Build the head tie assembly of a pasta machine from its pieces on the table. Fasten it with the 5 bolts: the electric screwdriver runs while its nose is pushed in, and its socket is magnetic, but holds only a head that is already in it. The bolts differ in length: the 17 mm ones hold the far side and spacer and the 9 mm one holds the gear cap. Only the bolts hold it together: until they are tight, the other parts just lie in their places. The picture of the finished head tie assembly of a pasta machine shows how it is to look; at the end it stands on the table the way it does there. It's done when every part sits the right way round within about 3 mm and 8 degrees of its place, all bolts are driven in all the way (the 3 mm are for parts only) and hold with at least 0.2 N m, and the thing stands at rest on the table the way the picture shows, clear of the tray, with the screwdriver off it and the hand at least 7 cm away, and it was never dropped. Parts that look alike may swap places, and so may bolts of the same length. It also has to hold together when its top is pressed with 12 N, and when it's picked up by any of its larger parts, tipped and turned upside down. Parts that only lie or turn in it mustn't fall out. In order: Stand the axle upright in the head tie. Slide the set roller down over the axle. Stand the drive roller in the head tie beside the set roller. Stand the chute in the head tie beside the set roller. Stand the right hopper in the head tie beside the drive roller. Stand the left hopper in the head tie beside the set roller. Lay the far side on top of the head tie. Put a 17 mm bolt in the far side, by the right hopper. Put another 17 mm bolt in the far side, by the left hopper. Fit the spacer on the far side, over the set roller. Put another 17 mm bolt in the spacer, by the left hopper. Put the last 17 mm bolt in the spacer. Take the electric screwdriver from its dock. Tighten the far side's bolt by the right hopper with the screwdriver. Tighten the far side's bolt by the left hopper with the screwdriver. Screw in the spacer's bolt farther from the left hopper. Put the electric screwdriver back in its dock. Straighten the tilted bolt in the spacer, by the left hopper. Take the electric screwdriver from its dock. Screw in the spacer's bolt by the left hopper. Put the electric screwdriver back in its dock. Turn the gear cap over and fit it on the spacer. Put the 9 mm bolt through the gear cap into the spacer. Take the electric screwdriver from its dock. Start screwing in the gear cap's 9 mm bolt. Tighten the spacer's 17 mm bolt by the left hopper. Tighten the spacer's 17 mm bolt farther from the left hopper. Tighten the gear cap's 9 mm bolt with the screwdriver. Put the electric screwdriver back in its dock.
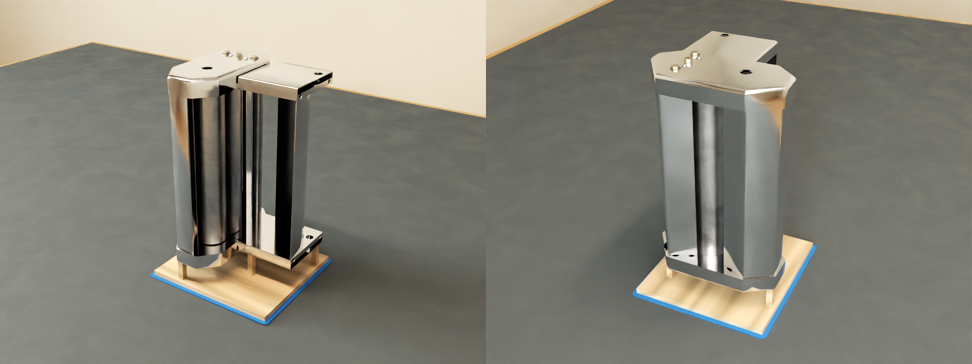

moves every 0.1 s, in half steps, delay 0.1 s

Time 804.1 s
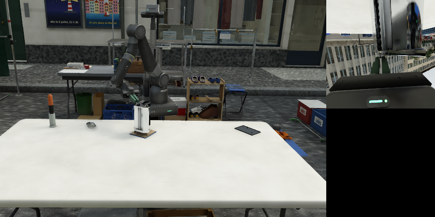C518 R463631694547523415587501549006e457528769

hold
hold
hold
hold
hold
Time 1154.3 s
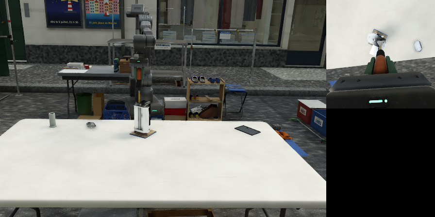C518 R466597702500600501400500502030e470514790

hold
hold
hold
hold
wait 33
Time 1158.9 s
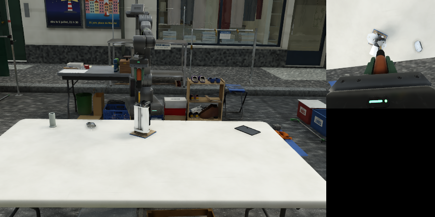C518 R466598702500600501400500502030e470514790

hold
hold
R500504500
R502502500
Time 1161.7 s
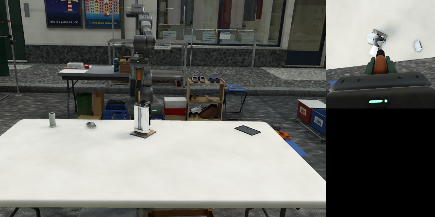C518 R466597702500600501400500502030e470514790

hold
hold
hold
hold
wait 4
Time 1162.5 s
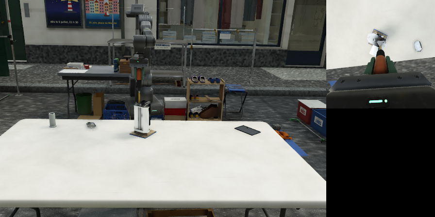C518 R466597702500600501400500502030e470514790

hold
hold
hold
hold
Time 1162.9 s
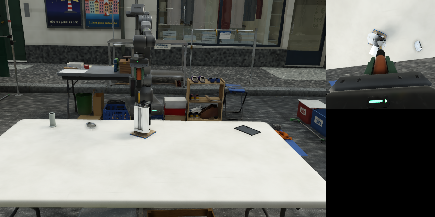C518 R466597702500600501400500502030e470514790

hold
hold
hold
hold
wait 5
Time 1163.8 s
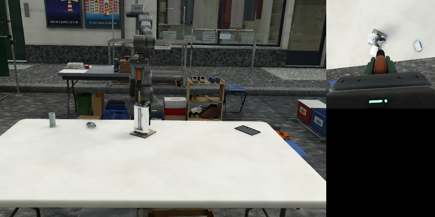C518 R466597702500600501400500502030e470514790

hold
hold
hold
hold
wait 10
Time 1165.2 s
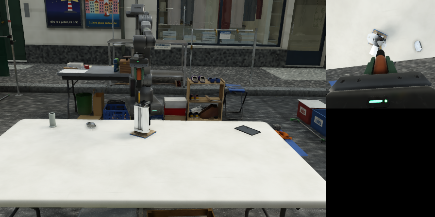C518 R466597702500600501400500502030e470514790

hold
hold
hold
hold
hold
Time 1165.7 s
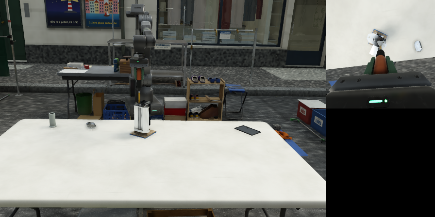C518 R466597702500600501400500502030e470514790

hold
hold
hold
hold
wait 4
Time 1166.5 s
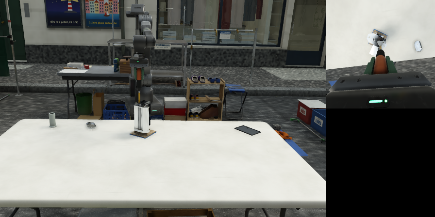C518 R466597702500600501400500502030e470514790

hold
hold
hold
hold
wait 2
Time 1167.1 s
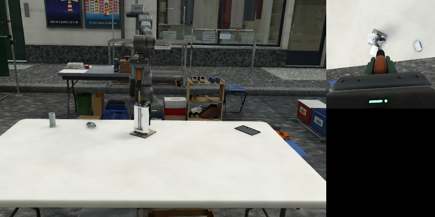C518 R466597702500600501400500502030e470514790

hold
hold
hold
hold
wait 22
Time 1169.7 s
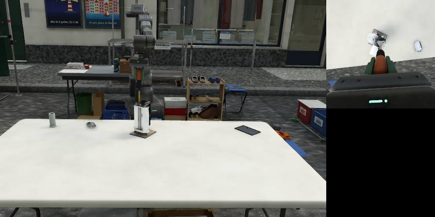C518 R466597702500600501400500502030e470514790

hold
hold
hold
hold
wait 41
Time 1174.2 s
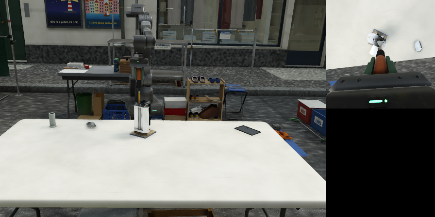C518 R466597702500600501400500502030e470514790

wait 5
R502496502
R502480502
R498460502
R486446505
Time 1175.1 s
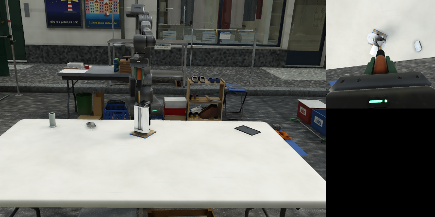C518 R467595702500600501400500502030e470513791

R468446508
R439460510
R415476512
R403488512
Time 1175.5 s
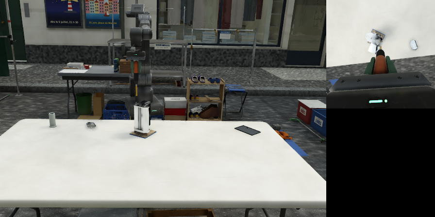C518 R459586703501600501400501502030e468513793

R399494513
R397502515
R399506515
R401508514
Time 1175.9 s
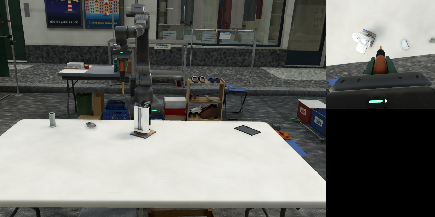C518 R438585705501600501400501502030e465513792

R401510514
R399512515
R399512515
R399514515
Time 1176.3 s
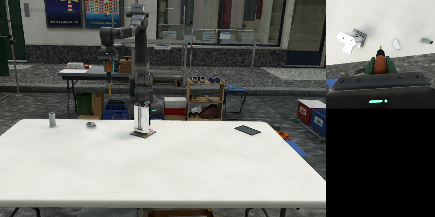C518 R416588708501600501400501502030e459514788

R399514515
R399516515
R399518515
R401518514
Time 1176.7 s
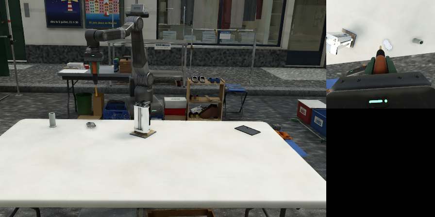C518 R393591711501600501400501502030e451517781

R401520512
R401522512
R401524514
R401524514
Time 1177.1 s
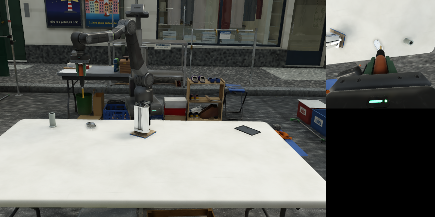C518 R371596713501600501400501502030e439522774

R403524512
R405526512
R405528514
R405530516
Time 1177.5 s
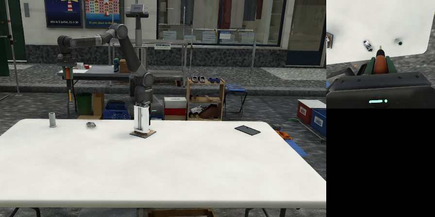C518 R346603716501600501400501502030e421532767

R407532514
R413536514
R421538513
R435540510
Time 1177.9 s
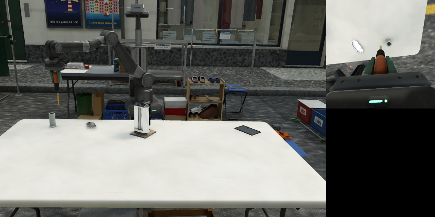C518 R328610719501600501400501502030e409541763

R452542507
R476540504
R494534500
R502518500
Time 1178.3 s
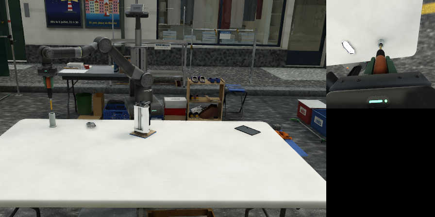C518 R317620720501600500400501502030e400550761

hold
hold
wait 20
R502502502
R502514502502500500500
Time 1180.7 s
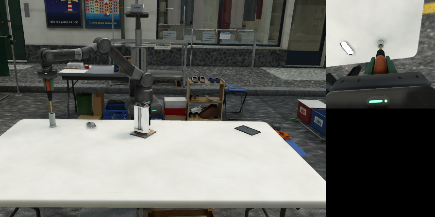C518 R317622720501600500400501502030e400551761

R502528504
R502538502
R502544502
R502550502
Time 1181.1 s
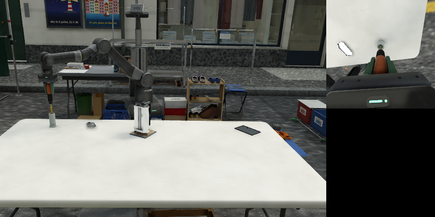C518 R317630720501600501400501502030e399552760

R502550502
R502546502
R502538502
R504530502
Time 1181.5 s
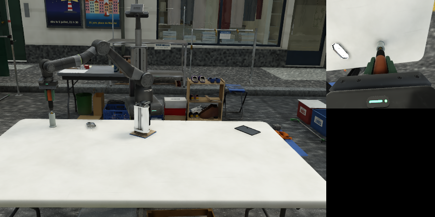C518 R317641720501600501400501502030e397555759

R504518502
R502506502
hold
hold
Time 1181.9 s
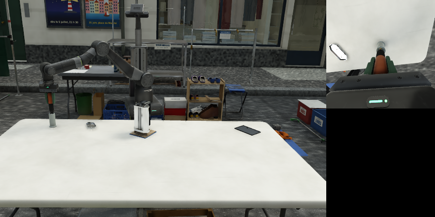C518 R317645720501600501400501502030e397556758

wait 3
R502498500
R502502500498500500500
R500504500
R500502502
R502502502
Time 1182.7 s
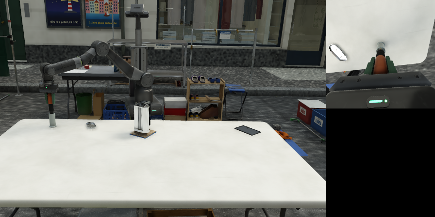C518 R317646720501600501400501502030e396557758

R502504502
R502504502
R502502502
R502502502
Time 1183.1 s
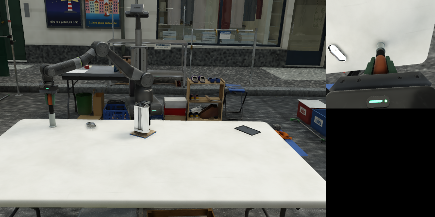C518 R317648720501600501400501502030e396557758

R502502502
R502504502
R502496502
hold
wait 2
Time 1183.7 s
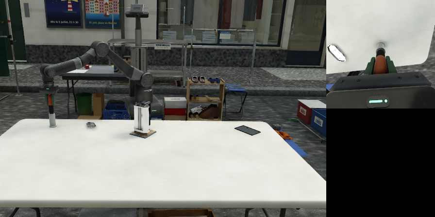C518 R317648720501600500400501502030e396557758

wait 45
R502498502500500500518
hold
hold
hold
hold
hold
hold
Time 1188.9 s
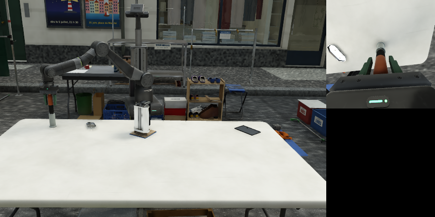C518 R317648720501600500400501502048e396557758

R502486500
R502466500
R502444500
R502430502500500500470
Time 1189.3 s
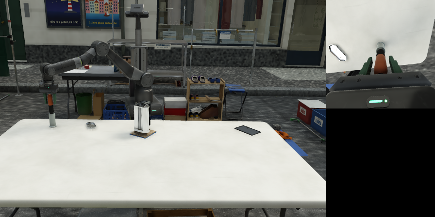C518 R317645720501600500400501502048e397556758

R504424502500494500500
R510420501500488500500
R530430496500478500500
R556446492500470500500
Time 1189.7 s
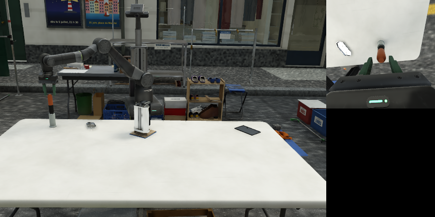C518 R319627720501600500400501495044e402549761

R577462489500464500500
R591470486500462500500
R597474486500464500500
R601478483500464500500
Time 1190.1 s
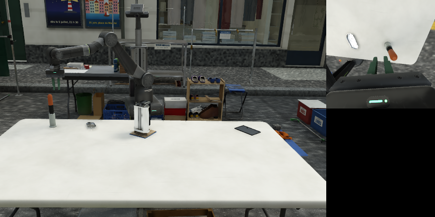C518 R333620717500600500404500472018e412540763

R605482483500464500500
R607486483500464500500
R605486485500466500500
R605488485500466498500
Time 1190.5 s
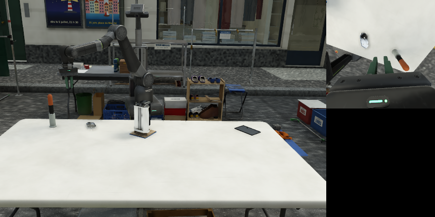C518 R358616713500600500417500444018e430527768

R605490485500466498500
R607494483500468500500
R607496483500468500500
R607496483500466500500
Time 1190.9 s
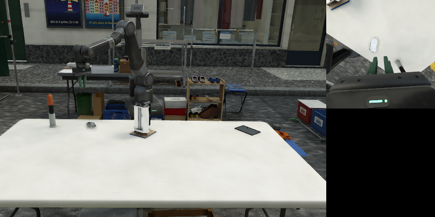C518 R381614709500600500433500426018e443521772

R605496483500466498500
R605496483500468498500
R605498483500468500500
R607498483500466500500
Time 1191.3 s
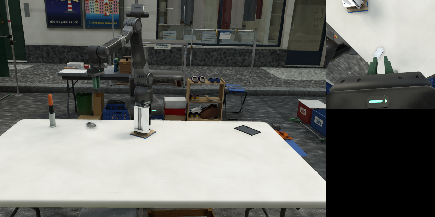C518 R401614706500600500451500413018e451519776

R607500483500466498500
R605504483500466498500
R605506483500466498500
R605510483500466500500
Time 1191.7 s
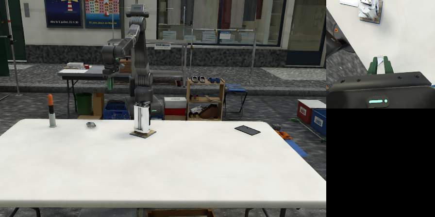C518 R424614702500600500475500403018e459517779

R603512483498464500500
R601516485498462498500
R593520488500464498500
R583522489500466498500
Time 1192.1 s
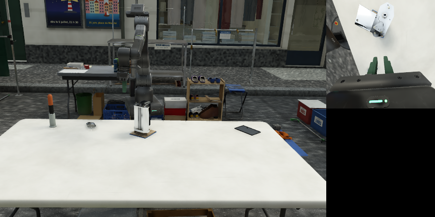C518 R446617698499600500502500400018e466516779

R565526490500468498500
R546528493500472500500
R526530496500480500500
R510530499498488498500
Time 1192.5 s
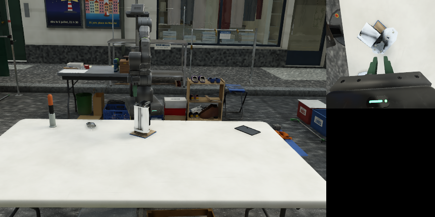C518 R461623696500600500526500403018e470517776

R502522502
hold
R500500502500500500500
R500498502
